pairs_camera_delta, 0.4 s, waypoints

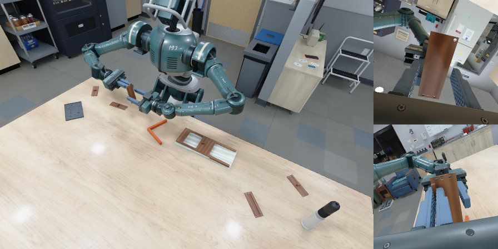R -275 -185 961, 87 41 -28, -50 71 -51, 4. L -262 -146 970, -87 -40 29, -49 71 -51, 50. Base. Camera 1612, 9 -70 -71

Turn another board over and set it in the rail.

R: grip=-4 | L: position x=-1 y=-1 z=+0 grip=-16 | base forward=+0 left=+0 turn_left=+0.0
